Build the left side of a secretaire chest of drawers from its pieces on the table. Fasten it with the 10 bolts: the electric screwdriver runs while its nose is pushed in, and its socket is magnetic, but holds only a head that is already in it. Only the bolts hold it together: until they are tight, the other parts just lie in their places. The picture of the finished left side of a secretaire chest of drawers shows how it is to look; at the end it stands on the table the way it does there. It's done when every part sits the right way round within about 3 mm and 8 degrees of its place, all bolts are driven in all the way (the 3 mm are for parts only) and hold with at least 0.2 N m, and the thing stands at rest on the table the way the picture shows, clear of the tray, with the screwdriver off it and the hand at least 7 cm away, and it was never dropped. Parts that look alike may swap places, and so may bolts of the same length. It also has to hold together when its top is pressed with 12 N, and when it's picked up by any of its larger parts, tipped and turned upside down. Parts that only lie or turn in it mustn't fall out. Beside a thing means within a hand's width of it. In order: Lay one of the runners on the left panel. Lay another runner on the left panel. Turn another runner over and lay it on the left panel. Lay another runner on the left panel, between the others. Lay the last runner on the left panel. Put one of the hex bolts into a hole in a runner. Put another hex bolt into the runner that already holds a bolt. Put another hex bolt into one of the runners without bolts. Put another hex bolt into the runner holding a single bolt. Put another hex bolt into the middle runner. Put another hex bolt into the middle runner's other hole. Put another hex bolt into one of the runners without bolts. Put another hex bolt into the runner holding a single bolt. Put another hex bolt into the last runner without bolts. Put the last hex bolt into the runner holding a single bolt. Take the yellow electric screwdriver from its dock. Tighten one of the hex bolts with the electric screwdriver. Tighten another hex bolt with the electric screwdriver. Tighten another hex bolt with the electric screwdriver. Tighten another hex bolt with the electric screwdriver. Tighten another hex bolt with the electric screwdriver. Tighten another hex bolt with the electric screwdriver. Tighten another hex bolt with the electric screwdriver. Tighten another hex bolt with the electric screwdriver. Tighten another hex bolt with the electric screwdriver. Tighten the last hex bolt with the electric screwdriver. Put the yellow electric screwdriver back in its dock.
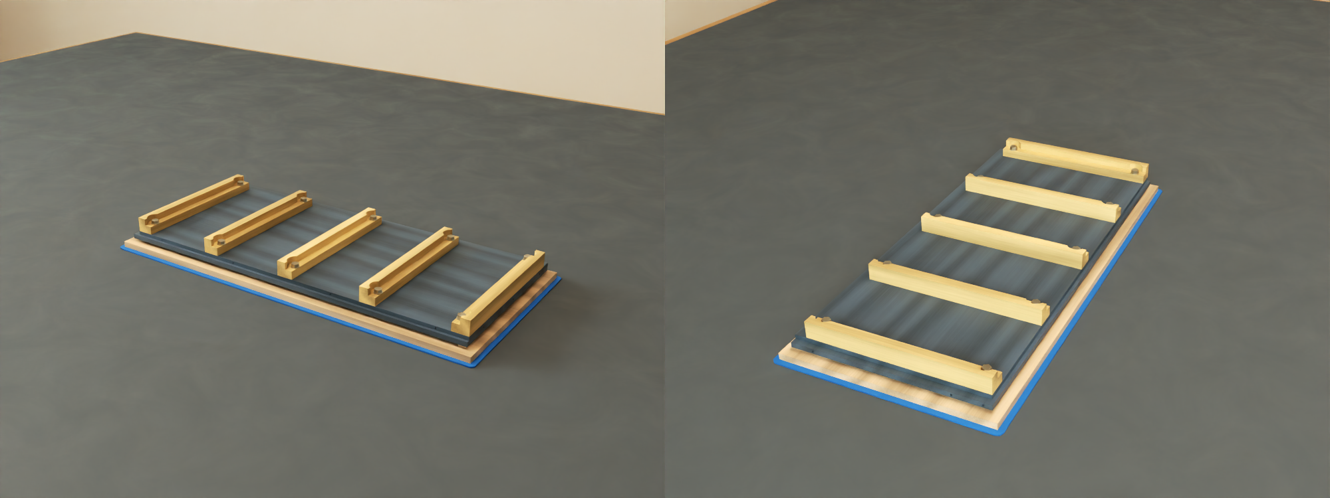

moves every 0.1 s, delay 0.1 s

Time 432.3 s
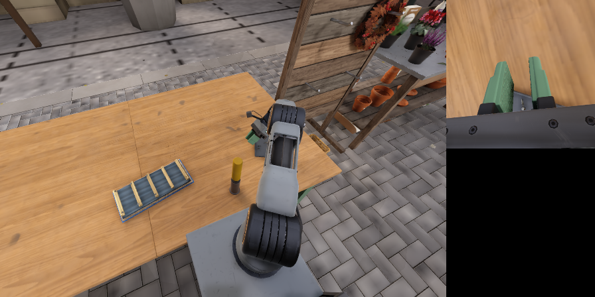C553 R535680399434567465474523594022e548599349

R540505513511507514500
R532508511509506511500
R520509507506504507500
R510510503503502503500
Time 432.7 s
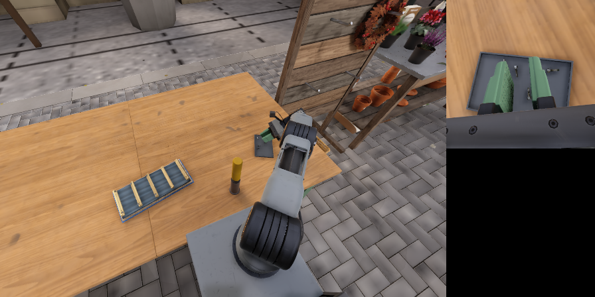C553 R552682405418555483481503598022e560616346

R503507501501501501500
R501505500
R500503500
R500501500
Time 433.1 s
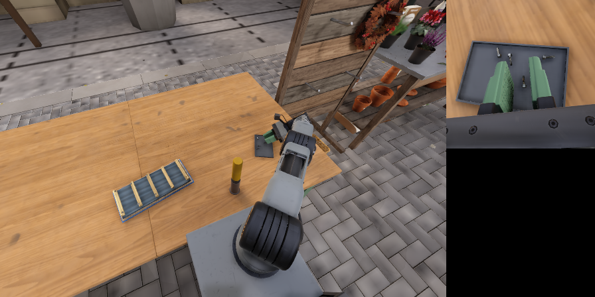C553 R555685406416553486483500599022e562623345

hold
hold
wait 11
R500501500
R500503500
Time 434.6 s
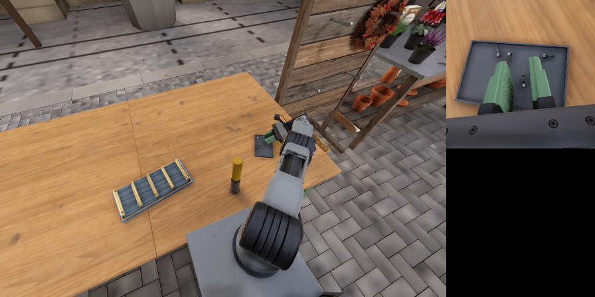C553 R555686406416553486483500599022e562623345

R500505500
R500507500
R500508500
R500506500
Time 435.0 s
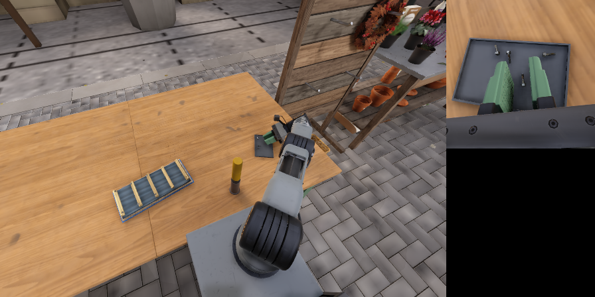C553 R555688406416553486483500599022e562626344

R500504500
R500501500
R500501500500500500478
hold
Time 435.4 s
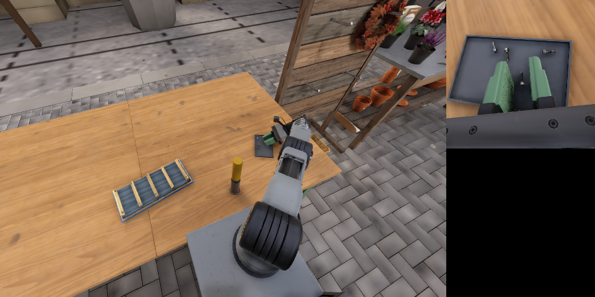C553 R555689406416553486483500599022e562629344

hold
hold
hold
hold
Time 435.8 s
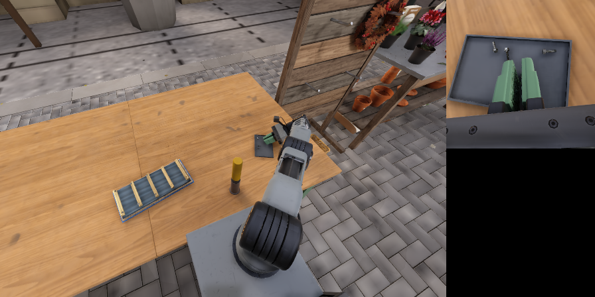C553 R555689406416553486483500599007e562629344

hold
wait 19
R499498500
R498494500
R494488499501500498500
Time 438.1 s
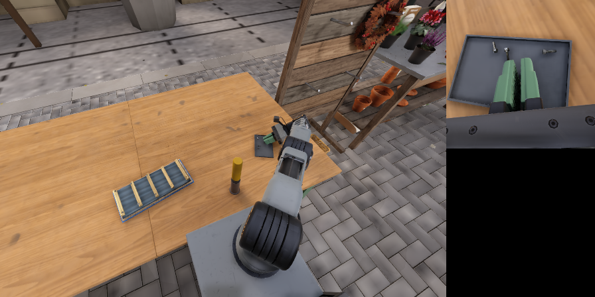C553 R555689406416553486483500599006e562629344

R488485497501499496500
R478486493502499494500
R467490489503498491500
R459493485504498488500
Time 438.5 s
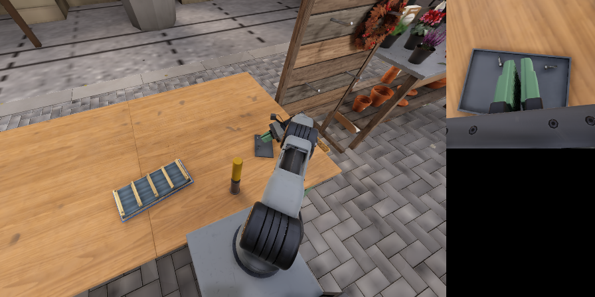C553 R549684405419557486483499599006e560611346

R452494482504498487500
R450495481504498486500
R451494482504497486500
R450495482504497486500
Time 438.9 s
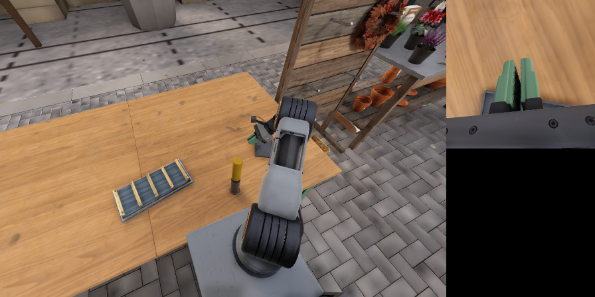C553 R530681398431572489480496598006e548586345

R450497482504498486500
R450499483504498486500
R450498483504498486500
R451498482505498486500
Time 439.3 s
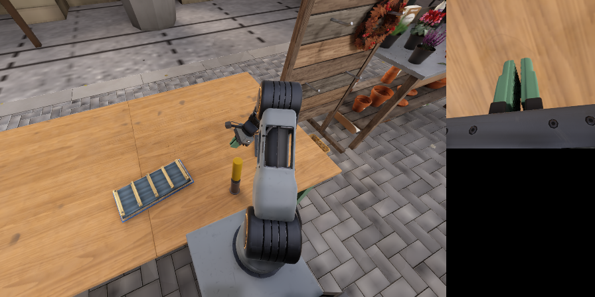C553 R509680390449585491475495597006e531572341

R451497483505498486500
R451498484504498486500
R450499484504498486500
R451500484505497486500
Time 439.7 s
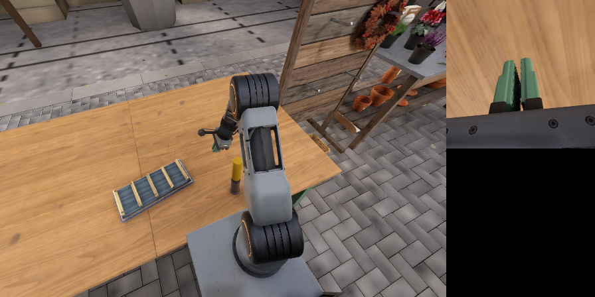C553 R488679383468595496471494596006e515564334

R451499484505497486500
R452499485504498487500
R453499485504499487500
R452500484504499487500
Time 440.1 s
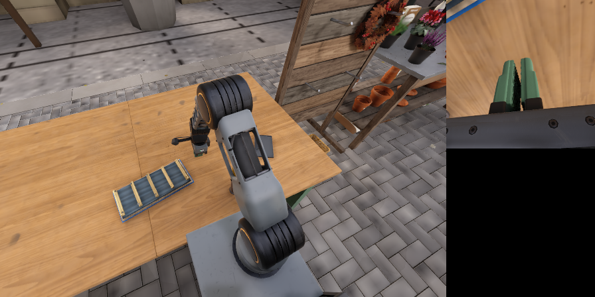C553 R467679376488599502466494594006e499564328

R451501483505498487500
R450501483505498486500
R451501483505498486500
R452502484504498486500
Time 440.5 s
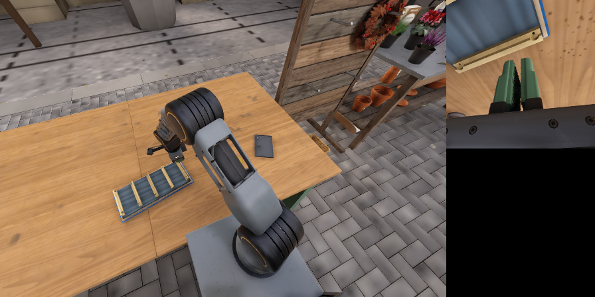C553 R446679369508599509462495592006e483569321

R453505485504498487500
R461508488504499489500
R472510491503499492500
R485511495
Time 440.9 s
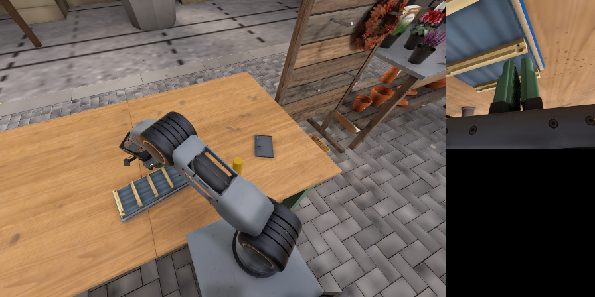C553 R427681363527595516459496591006e469582316

R494511498
R499508499500500500500
R501504500
hold
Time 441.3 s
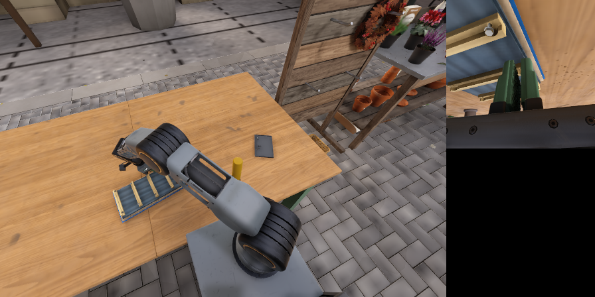C553 R423685361530594517458497591006e465588315

R501501500
hold
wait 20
R500501500
R500502500
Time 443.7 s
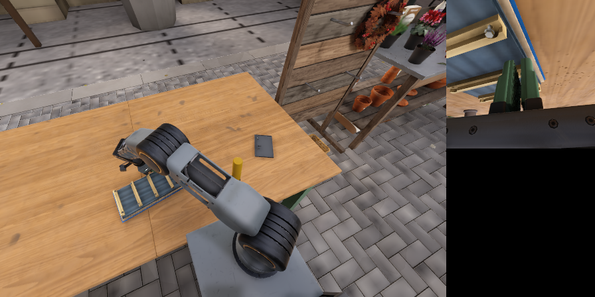C553 R423686361530594517458497591006e465588316

R500503501
R500503501
R500503500
R500504500
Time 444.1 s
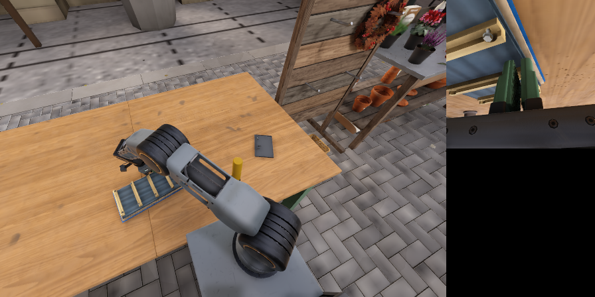C553 R423687361530594517458497591006e465589316

hold
hold
hold
hold
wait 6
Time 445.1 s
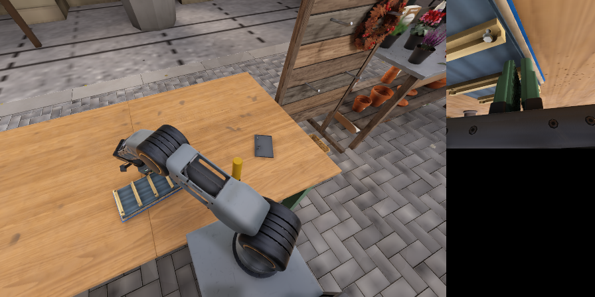C553 R423687361531594517458497591006e464589316

hold
R501503500
R501500500
R501499500
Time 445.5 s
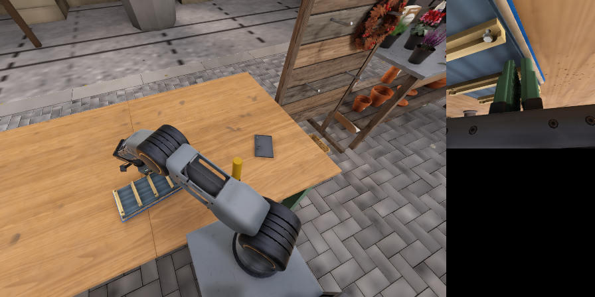C553 R423687361530594517458497591006e465589316

R500498500
hold
hold
hold
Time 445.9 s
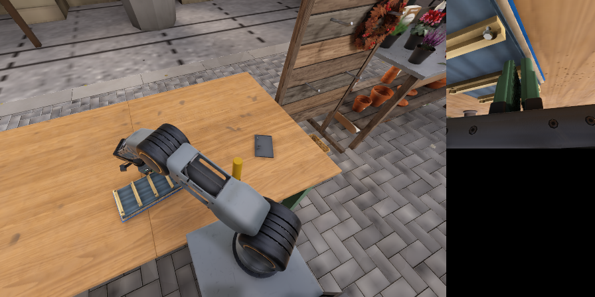C553 R423686361530594517458497591006e465588316

hold
hold
hold
hold
hold
hold
hold
R501500499
hold
hold
R500500500
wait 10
R500501500
R500502500
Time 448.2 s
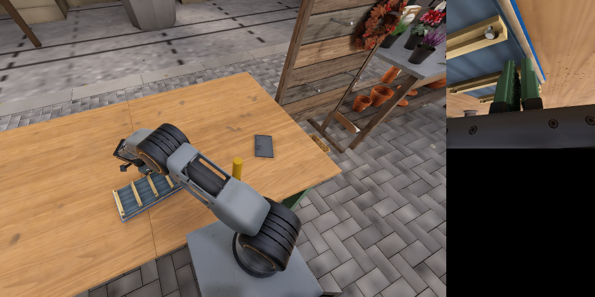C553 R424686361530594517458497591006e465588316

R500503500
R500504500
hold
hold
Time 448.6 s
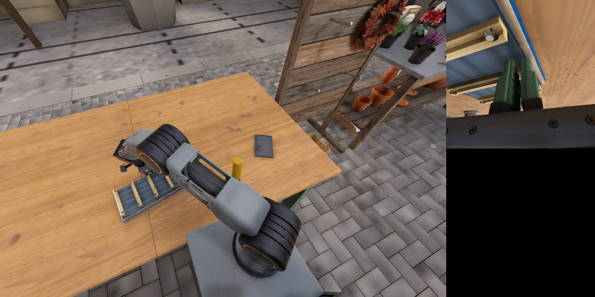C553 R423687361530594517458497591006e465589316

hold
hold
hold
hold
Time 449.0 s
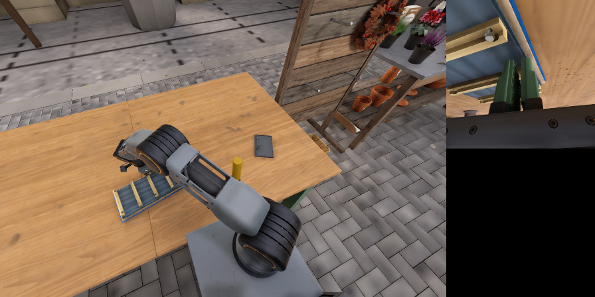C553 R423687361531594517458497591006e465589316

hold
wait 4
R500503500
R500500500
R500499500
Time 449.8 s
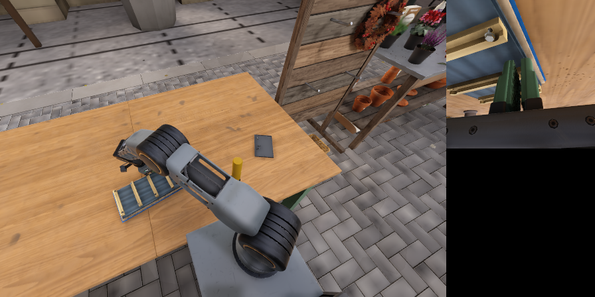C553 R423687361531594517458497591006e465589316

R501498500500500500500
hold
R500500500
hold
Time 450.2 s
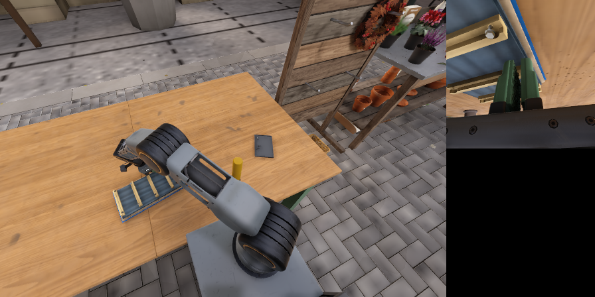C553 R424686361530594517458497591006e465588316

hold
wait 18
R500500501
hold
hold
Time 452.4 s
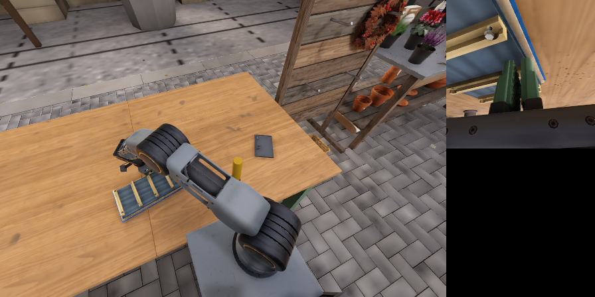C553 R424686361530594517458497591006e465588316

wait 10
R500501500
R500502500
R500503500
R500503500
hold
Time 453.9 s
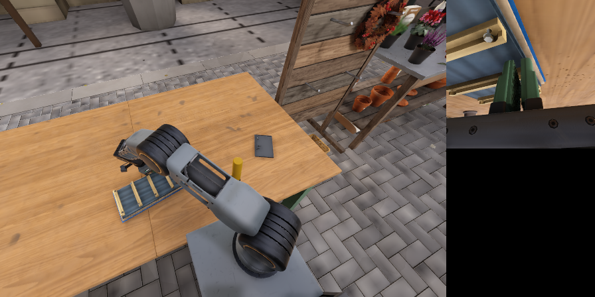C553 R424687361530594517458497591006e465589316

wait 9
R500500500500500500514
R500500500500500500506
hold
hold
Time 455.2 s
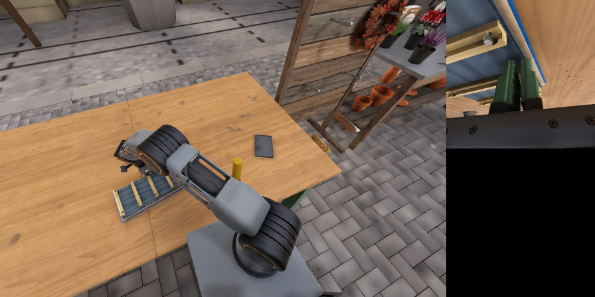C553 R424688361530594517458497591006e465589316

hold
hold
hold
hold
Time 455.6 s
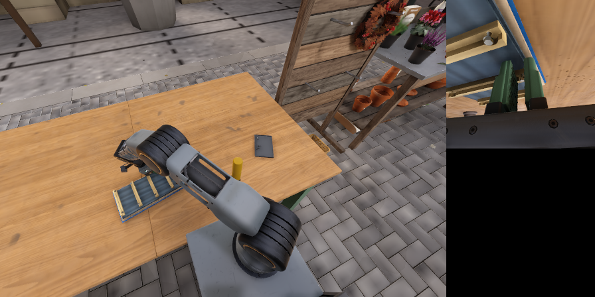C553 R424688361530594517458497591012e465589316

hold
hold
hold
hold
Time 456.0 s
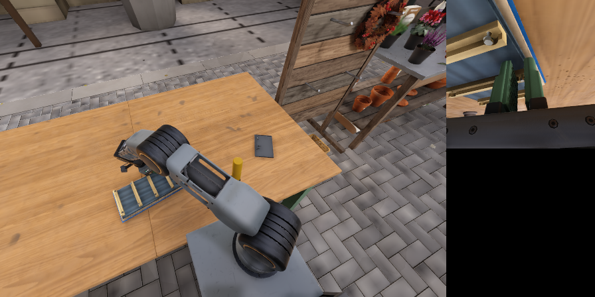C553 R424688361530594517458497591012e465589316

hold
hold
hold
hold
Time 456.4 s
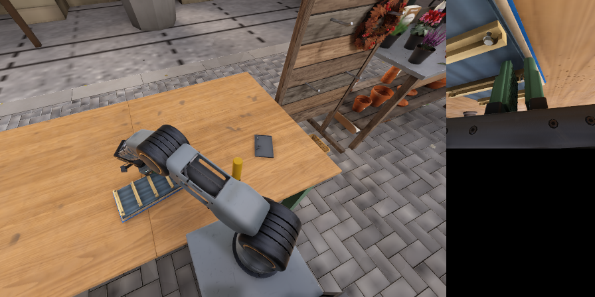C553 R424688361530594517458497591012e465589316

hold
hold
hold
hold
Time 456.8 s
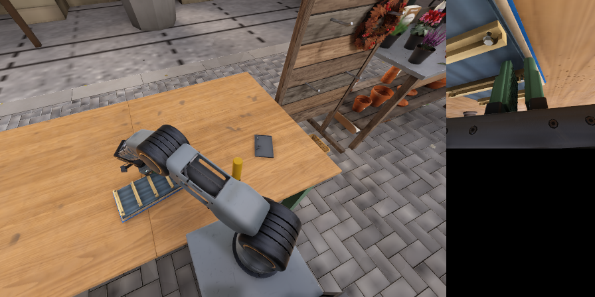C553 R424688361530594517458497591012e465589316

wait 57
R501497500
R502493500499500500510
R508488502495502502500
R516486505491505504500
